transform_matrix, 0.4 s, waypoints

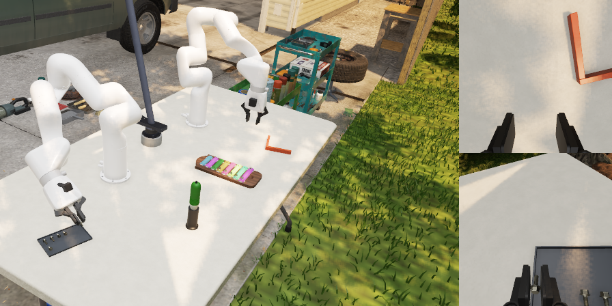R 177 -657 51, 84 -14 -53, -25 -96 -15, 11. L 390 301 150, 0 0 -100, 100 4 0, 45. Camera 1057 -1475 1010, -34 80 -49, 88 46 12
right matrix: 0.483 -0.255 0.838 0.177 -0.258 -0.956 -0.142 -0.657 0.837 -0.148 -0.527 0.051; gripper: 0.011
left matrix: -0.042 0.999 0.000 0.390 0.999 0.042 -0.001 0.301 -0.001 0.000 -1.000 0.150; gripper: 0.045

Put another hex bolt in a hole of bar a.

right matrix: 0.753 -0.410 0.515 0.253 -0.421 -0.901 -0.103 -0.625 0.506 -0.139 -0.851 0.067; gripper: 0.007
left matrix: -0.042 0.999 0.000 0.390 0.999 0.042 0.000 0.301 0.000 0.000 -1.000 0.150
